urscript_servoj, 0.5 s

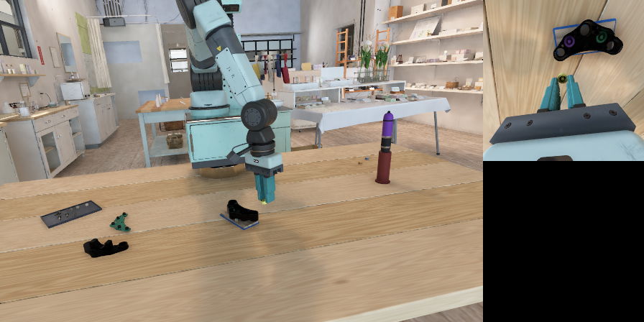R joints 9 54 25 109 -45 25 -71, 445 64 65, 1 5 -100, -87 -48 -3, 18. Camera 1149 -133 392, -94 18 -29, 20 98 -6
servoj([0.1531, 0.9507, 0.4352, 1.9095, -0.7897, 0.4338, -1.2324])
rq_move(207)

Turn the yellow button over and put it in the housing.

servoj([0.1944, 0.9772, 0.4227, 1.8506, -0.7979, 0.4883, -1.2913])
rq_move(214)
